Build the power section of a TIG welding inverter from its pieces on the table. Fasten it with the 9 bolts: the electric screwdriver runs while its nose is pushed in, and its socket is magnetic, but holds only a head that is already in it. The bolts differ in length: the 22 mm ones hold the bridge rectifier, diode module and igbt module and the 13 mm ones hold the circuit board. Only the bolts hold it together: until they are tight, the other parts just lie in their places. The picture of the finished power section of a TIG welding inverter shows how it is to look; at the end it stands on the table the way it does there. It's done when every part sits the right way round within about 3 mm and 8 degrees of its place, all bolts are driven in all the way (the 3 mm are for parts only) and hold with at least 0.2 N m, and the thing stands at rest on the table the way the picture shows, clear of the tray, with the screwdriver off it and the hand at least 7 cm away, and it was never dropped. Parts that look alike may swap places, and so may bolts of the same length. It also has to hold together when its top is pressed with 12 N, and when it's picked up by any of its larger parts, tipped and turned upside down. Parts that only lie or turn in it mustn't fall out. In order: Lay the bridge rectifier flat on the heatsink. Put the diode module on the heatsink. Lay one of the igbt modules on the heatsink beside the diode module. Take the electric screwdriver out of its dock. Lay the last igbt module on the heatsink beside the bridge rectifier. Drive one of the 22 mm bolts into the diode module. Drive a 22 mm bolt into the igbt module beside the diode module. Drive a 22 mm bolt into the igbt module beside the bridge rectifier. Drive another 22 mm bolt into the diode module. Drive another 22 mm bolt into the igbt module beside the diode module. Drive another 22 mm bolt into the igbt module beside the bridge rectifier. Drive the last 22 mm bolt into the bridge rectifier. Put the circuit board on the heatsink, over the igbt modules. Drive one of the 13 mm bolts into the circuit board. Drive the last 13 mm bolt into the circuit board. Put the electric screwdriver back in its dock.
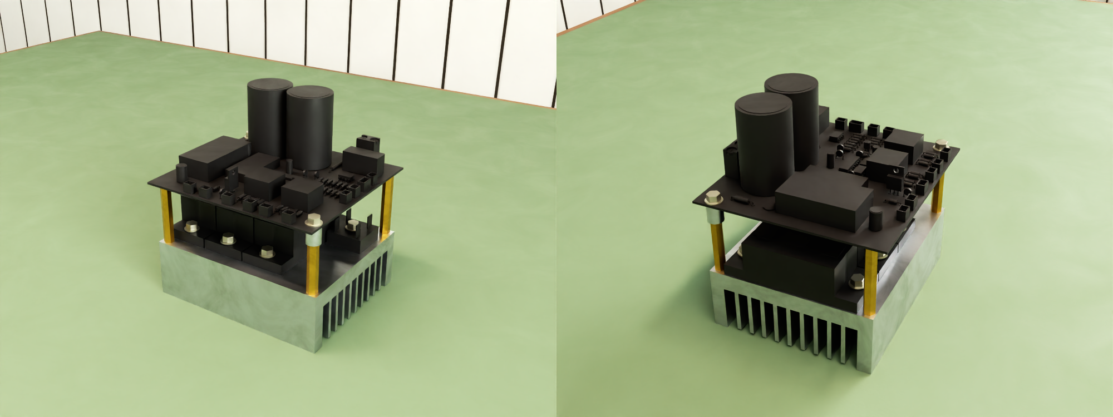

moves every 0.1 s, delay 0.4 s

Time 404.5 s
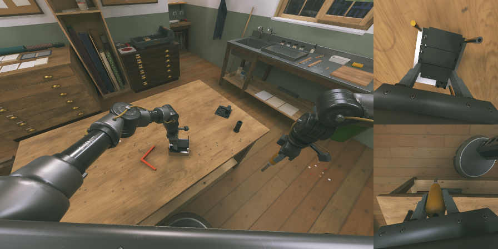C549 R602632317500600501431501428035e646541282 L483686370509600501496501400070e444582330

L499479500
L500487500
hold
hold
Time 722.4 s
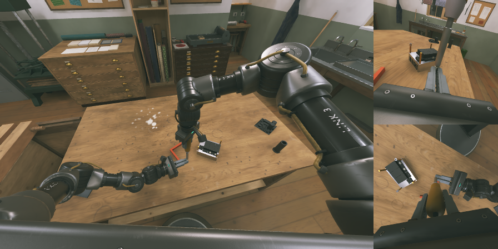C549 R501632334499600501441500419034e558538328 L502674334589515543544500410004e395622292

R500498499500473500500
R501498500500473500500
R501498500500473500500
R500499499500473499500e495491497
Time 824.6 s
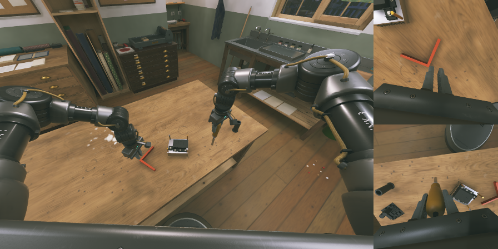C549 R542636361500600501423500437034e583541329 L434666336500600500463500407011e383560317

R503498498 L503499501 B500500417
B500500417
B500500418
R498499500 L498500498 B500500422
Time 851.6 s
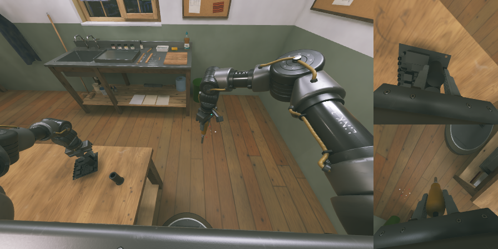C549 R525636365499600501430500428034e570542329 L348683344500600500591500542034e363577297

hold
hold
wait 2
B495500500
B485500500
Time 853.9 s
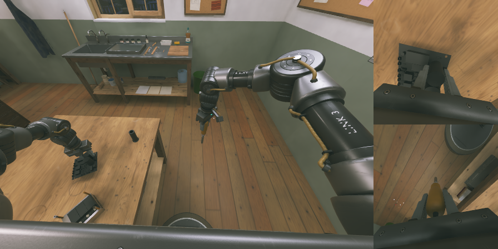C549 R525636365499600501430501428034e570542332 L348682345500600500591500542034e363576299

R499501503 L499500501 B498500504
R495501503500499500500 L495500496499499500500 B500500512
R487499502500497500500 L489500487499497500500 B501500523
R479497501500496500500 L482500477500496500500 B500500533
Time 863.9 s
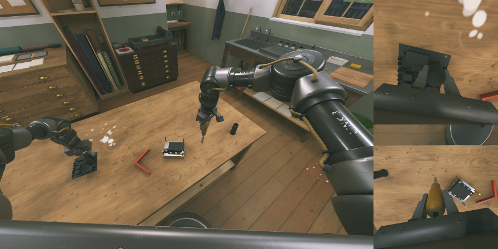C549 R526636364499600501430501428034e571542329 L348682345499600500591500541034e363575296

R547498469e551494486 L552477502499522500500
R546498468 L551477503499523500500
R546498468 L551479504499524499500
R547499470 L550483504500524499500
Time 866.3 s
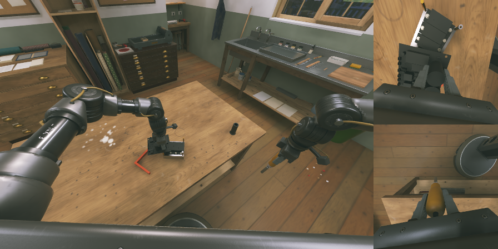C549 R603635316500600502430501428034e647542281 L467666354500600500518500402034e418566332

L506506501501503500500
L501503501
hold
hold
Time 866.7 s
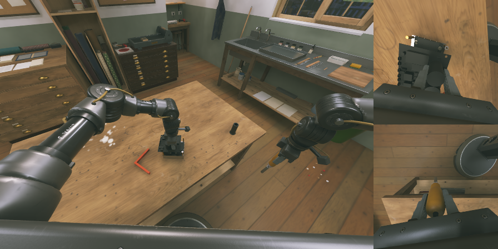C549 R603635316499600501430501428034e647541281 L481669356499600500497500400034e434567333

hold
hold
hold
hold
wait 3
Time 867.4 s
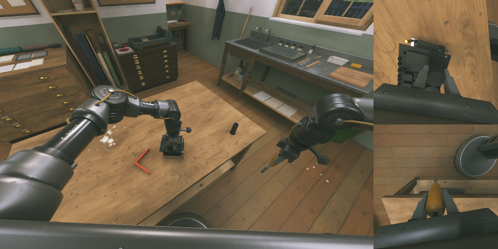C549 R603635316499600501430501428034e647541281 L482670356500600501496501400034e436568333

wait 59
L501500499
L502500499
L505501499
L507502500500499500500
L507503500
L505502500
L502501500500500500500
L501502499
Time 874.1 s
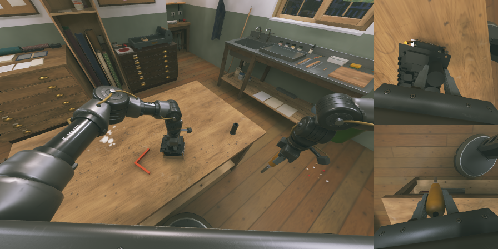C549 R603635316500600501430501428034e647541281 L484671356500600501496501400034e437569333

hold
L500501499
L499500500
hold
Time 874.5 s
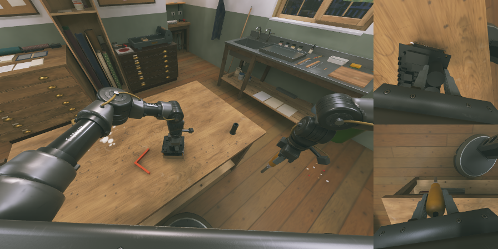C549 R603635316499600501430501428034e647541281 L485672356500600500496500400034e439570333

hold
hold
hold
hold
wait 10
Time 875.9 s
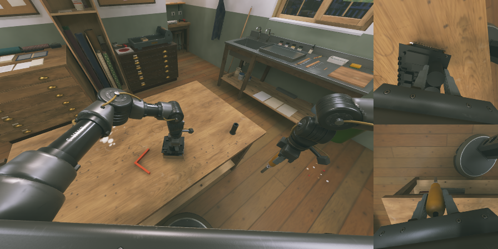C549 R603635316499600502430501428034e647541281 L485672356500600500496500400034e439570333

hold
hold
L499501501
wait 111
L500501500500500500516
hold
hold
hold
hold
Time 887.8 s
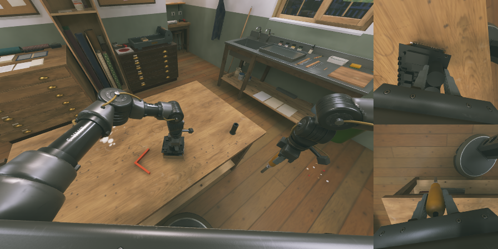C549 R603635316499600502430501428034e647541281 L485673356500600500496500400034e439571333

hold
L500499500
L500497500
L500492500
L499487500
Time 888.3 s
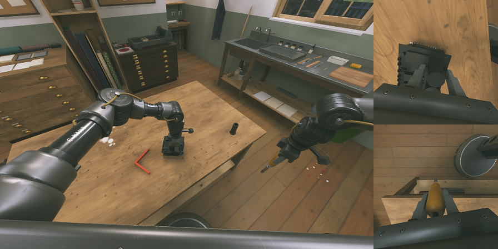C549 R603635316499600501430501428034e647541281 L485673356500600500496500400050e440571333

L499481499
L500477498
L501475498
L500474499
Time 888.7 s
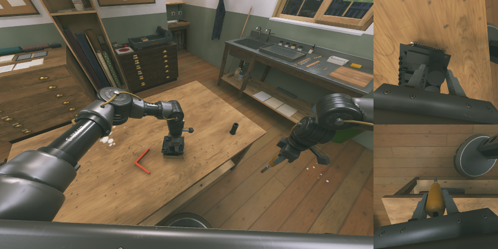C549 R603635316499600501430501428034e647541281 L485671356500600500496500400050e439570333

L500477500
L500482500
L500489500
hold
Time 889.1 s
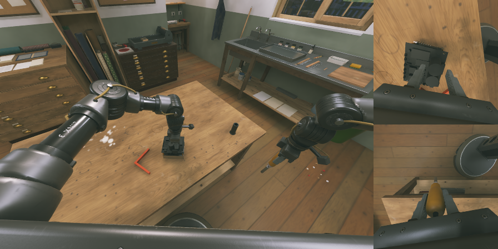C549 R603635316499600502430501428034e647541281 L486662356500600500496500400050e437564334

L499499499
hold
hold
hold
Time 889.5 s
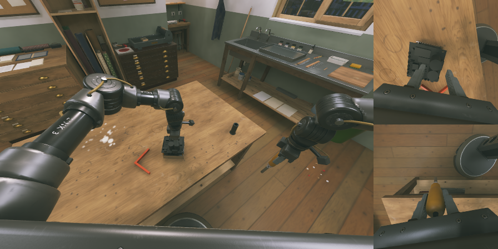C549 R603635316499600502430501428034e647541281 L486656356500600500496500400050e436559334

hold
B500500501
R497499502500499500500 L497500500 B500500510
R492499508500498500500 L489500499500498500500 B500500524
R482498517500495500500 L476500497500495499500 B500500540
R474498523500494499500 L467500496500493499500 B500500554
R472498523500493499500 L465501496500493499500 B500500563
R476498519500494499500 L470500496500494500500 B500500568
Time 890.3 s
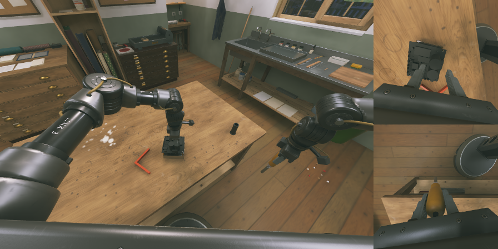C549 R603635316499600502431501428034e646541281 L485656356499600500496500400050e435559335

R484498513500496500500 L479499494500496500500 B500500571
R492498506 L490498495500498500500 B500500569
R499498499 L499499498 B500500560
R507499494501501500500 L508500501500501500500 B500500551
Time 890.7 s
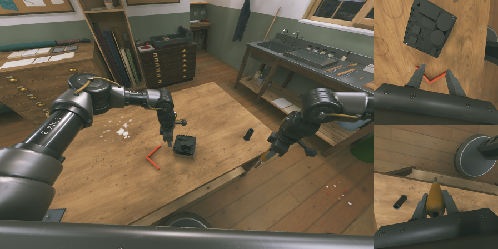C549 R595635324500600501436501423034e640540290 L475656354500600500504500400050e425559333

R514499489501503500500 L517500503500503501500 B500500538
R520500483500505501500 L525499504500505501500 B500500523
R525500477500506501500e520501473 L532499504500507500500
R526500475500507500500 L533499503500507500500
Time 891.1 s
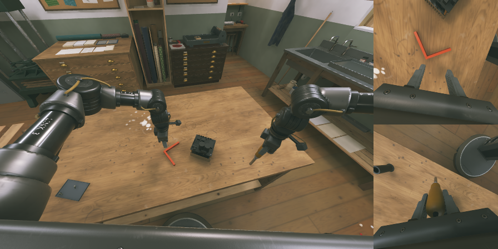C549 R591635328500600501439501421034e637540296 L470656353500600500508500400050e420559333

R520499480500506500500 L527499502501506500500
R511499488 L515500501
R503498495 L505500502
L500500501500500500500
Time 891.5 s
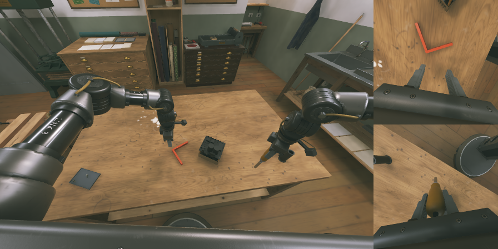C549 R598635321499600501434501425034e643541287 L479656355500600500502500400050e429559334

L499500500
hold
hold
hold
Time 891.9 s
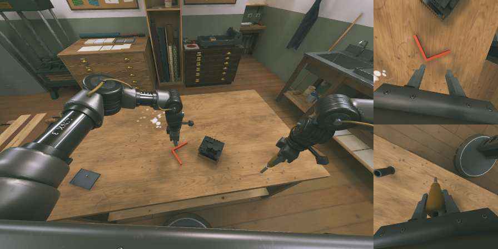C549 R603636316499600501430501428034e647542281 L485656356500600501497501400050e435560334

hold
hold
hold
hold
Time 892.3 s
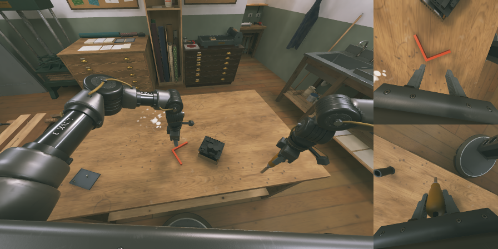C549 R603636316499600501431501428034e647542281 L485656356500600500496500400050e435560334

hold
hold
hold
hold
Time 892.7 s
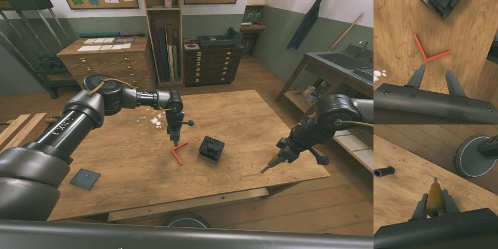C549 R603636316499600501431501428034e647542281 L486656356500600500496500400050e436560334

hold
hold
hold
hold
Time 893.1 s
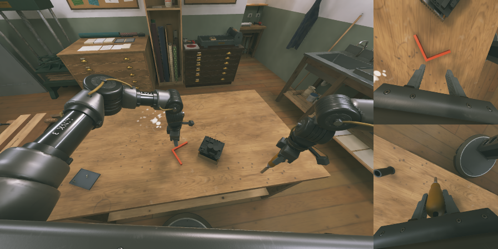C549 R603636316499600501431501428034e647542281 L485656356500600500496500400050e436560334

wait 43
R496497501 L495501498500498500500
R491495503 L489503497500496500500
R481491506 L477506493500491500500
R472488509 L466508490500486500500
R462484512 L454510487500482500500
R455480513 L448513485500480499500
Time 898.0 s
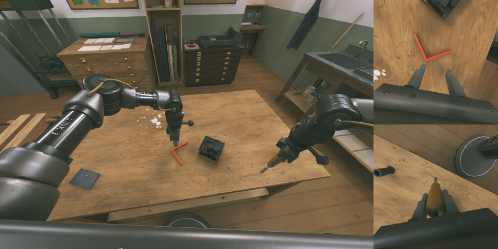C549 R602636316499600501430501428034e647542281 L484657355500600500498500400050e435560334

R452479514e466481535 L445515484500479500500
R452480514 L445515484500478500460
R453480516 L446514483500478500500
R454480516 L447512483500479500500
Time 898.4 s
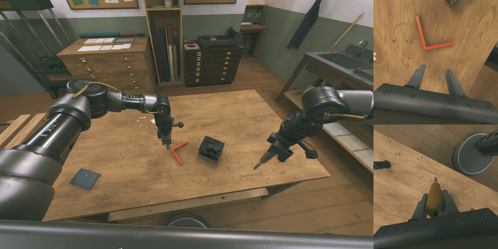C549 R591631320499600501430501428034e641539290 L470660351500600501518501402050e423562333

R452480517e458482528 L447512484500479500500
R450482516 L446513485500478500500
R455483513 L446515486500478500500
R462485511 L446516487500478500500
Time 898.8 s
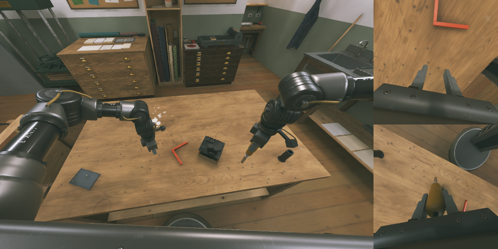C549 R572623326500600501431501428034e627532303 L449666345500600501546501411032e402567328

R474488508 L447515487500479500500
R484492506 L446515487500479500500
R493495502 L446515487500479500500e468502470
Re496496499 L446515488500478500500
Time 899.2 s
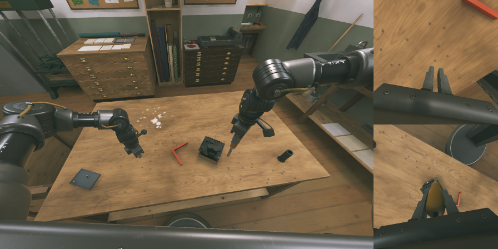C549 R554617332500600501431500428034e611527314 L428672339500600501570501429010e384570317

L446515488500478500500
R500499500 L446514488500478500500
L446513487500479500500
L446513485500479500500
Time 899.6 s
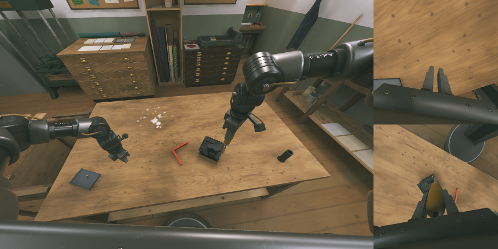C549 R548614334499600501431500428034e603524317 L406678335500600500588500452010e369572305

L447513484501478500500
L448513482501478500500
L447513483500478501500
L446513485500479500500
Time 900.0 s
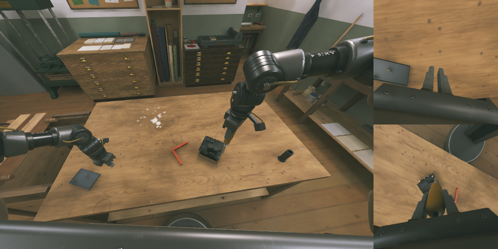C549 R548614335499600501431500428034e603523316 L385683330500600500598500481010e359573294

L451512488500480500500e495502488
L456510488500482500500
L466507491500486501500
L476504493500491501500
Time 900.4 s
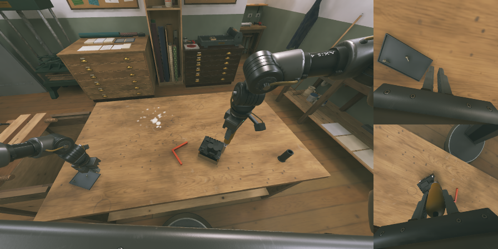C549 R548614335499600501431500428034e603523316 L364689324500600500599500511010e353574283

L489502497501495500500
L496500499
hold
hold
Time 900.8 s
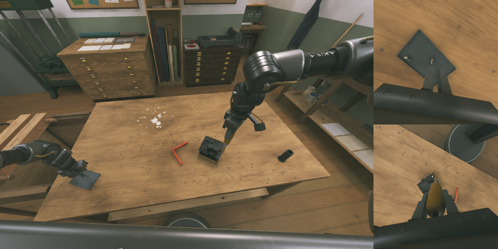C549 R548614334499600501431500428034e603523316 L347693319500600500594500533010e352575279

hold
hold
L500500499
hold
hold
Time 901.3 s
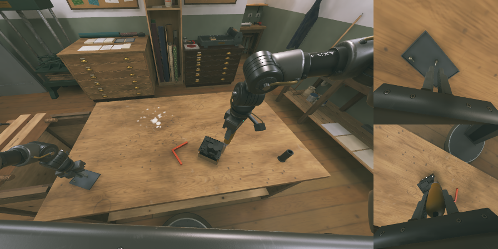C549 R548614335499600501431500428034e603523316 L345693319500600501593500536010e351576278

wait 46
L500500500
L500501500
L499503500
L499504500
L500506499500499500500
L500506499
L500506499
L500505500500499501500
L501506500
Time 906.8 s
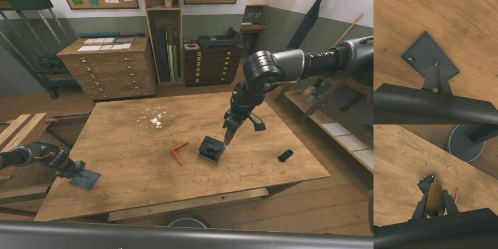C549 R548614335499600501431500428034e603523316 L345694319500600501593500536010e352577279

L501506500500499500500
L500506500
L500505499
L500504499
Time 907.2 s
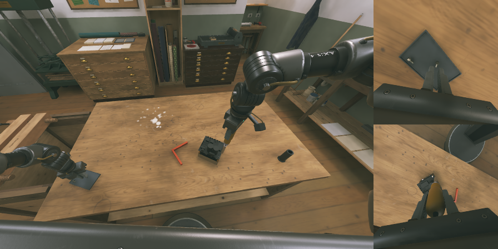C549 R548614335499600501431500428034e603523316 L345696319500600500593500537010e353578280

L501505499
L500505500
L500505500
L499504499
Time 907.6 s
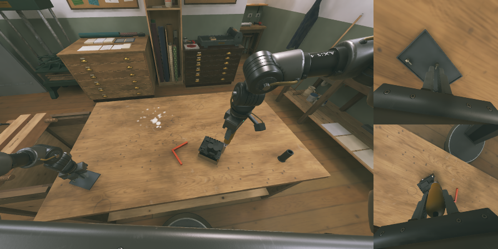C549 R548614334499600501431500428034e603523316 L345699319500600500593500538010e354580280

L500504499
hold
hold
hold
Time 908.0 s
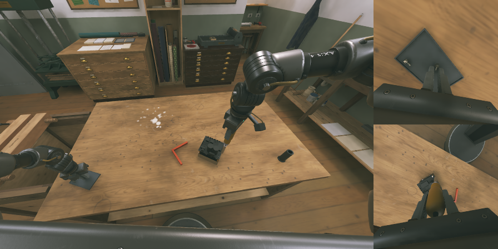C549 R548614335499600501431500428034e603523316 L345701319500600500593500538010e354582281

hold
hold
hold
hold
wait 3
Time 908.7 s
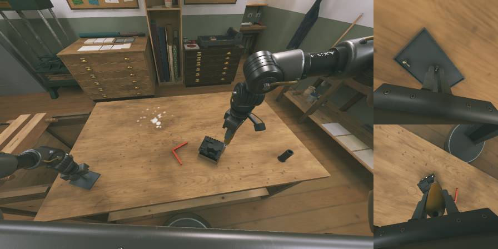C549 R548614335499600501431500428034e603523316 L345702318500600500593500538010e355582281

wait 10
L500500499
L500501499
hold
hold
L499500500499500500490
hold
hold
hold
hold
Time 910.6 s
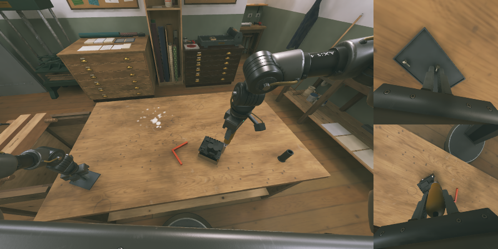C549 R548614335499600501431500428034e603523316 L345702318500600500593500538010e355583281

hold
hold
hold
hold
hold
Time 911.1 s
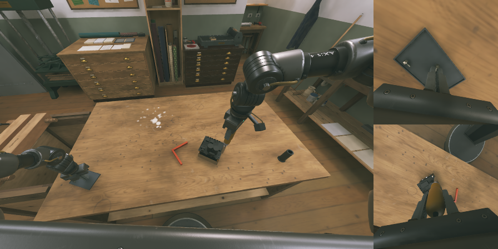C549 R548614335499600501431500428034e603523316 L345702318500600500593500538004e355583282

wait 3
L500499500
L500496500
L501490499
L502485499
L506479500501501499500
L514477502502503497500
L527479505505507495500
L540484507506511493500
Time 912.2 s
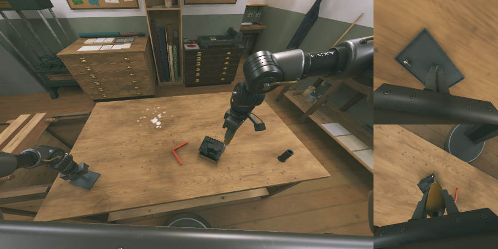C549 R548614334499600501431500428034e603523316 L345701318500600500593500538004e354581281

L549489507508514491500
L555492506509516489500
L558494505509516488500e498497496
L559495505509516488500
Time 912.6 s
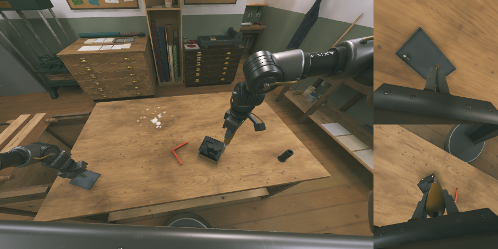C549 R548614335499600501431500428034e603523316 L351692319503600503594496533004e351575277

L560495506510516488500
L561496505510516488500
L560495505511516489500
L560494506513515490500
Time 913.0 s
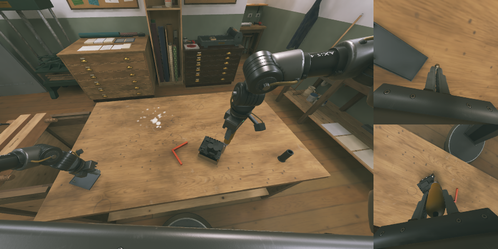C549 R548614335499600501431500428034e603524316 L371689322517598512597481512004e349573274

L561494505514514491500
L562494504515514491500e508513509
L563493505515514491500
L562493505515513491500
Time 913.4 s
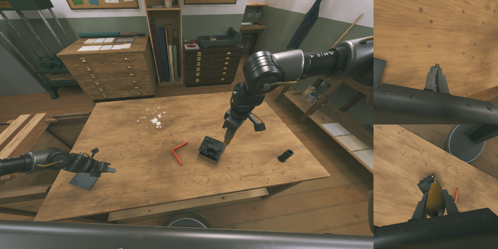C549 R548614334499600501431500428034e603524316 L395687324535592519593467487004e350576275

L562493506516513491500
L561493507516513492500
L560494506516512492500
L559495506517511492500e522526516
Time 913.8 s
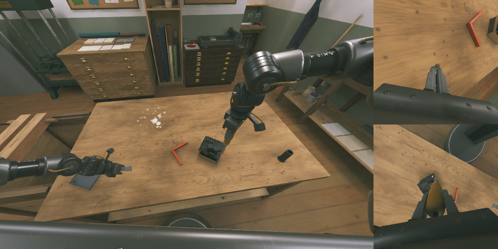C549 R548614335499600501431500428034e603524316 L419685326550582527584461463004e353581278

L558495505518510493500
L559493505519509493500
R495501499 L559493505519508493500
R487503499 L559493506520508493500
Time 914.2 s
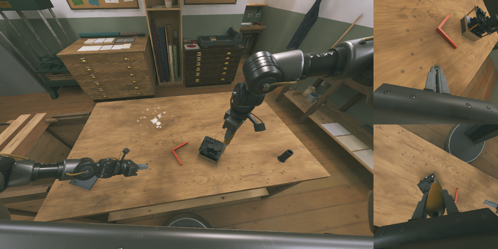C549 R548614335499600501431500428034e603524316 L444682329565569533571462440004e359591283

R474506499 L559494505520508494500
R461508500 L558494504520507494500e538531510
R451510500 L554493502518507494500
R446511499 L547492502516506495500
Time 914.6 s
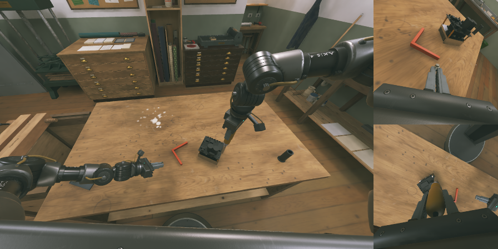C549 R547614334499600501431500428034e602524317 L467680331575553539559473424004e369602288

R442512498e445509513 L535494502512505496500
R442513496 L523497502508503497500
R445511496 L511499501
R451510497 L504499500
